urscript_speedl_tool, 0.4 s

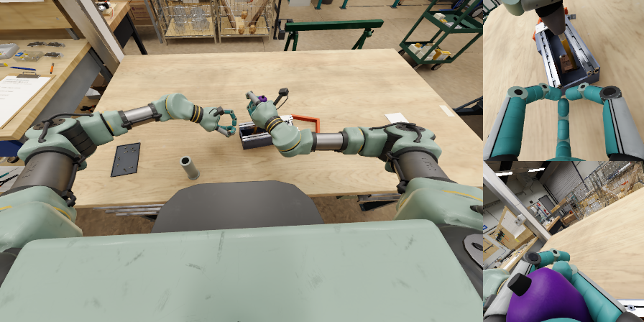R 23 393 491, -50 0 87, 32 93 19, 11, tips 0 3 136, -13 -8 57, 19 -13 85. L -29 511 444, 80 58 14, 22 -7 -97, 8, tips 0 12 133, 10 -6 133, -10 -6 132. Base. Camera 579, 0 87 49, 100 0 0

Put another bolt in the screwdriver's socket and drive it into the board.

speedl(in_tool([0.000, 0.000, 0.000, 0.00, 0.00, 0.00]), a=5) # right
rq_move(255) # right
set_thumb([0.000, 0.000, 0.000]) # right
set_index([0.003, 0.001, 0.002]) # right
set_middle([0.000, 0.000, 0.000]) # right
speedl(in_tool([0.000, 0.000, 0.000, 0.00, 0.00, 0.00]), a=5) # left
rq_move(242) # left
set_thumb([0.000, 0.000, 0.000]) # left
set_index([0.000, 0.000, 0.000]) # left
set_middle([0.000, 0.000, 0.000]) # left
set_base([0.000, 0.000, 0.000])
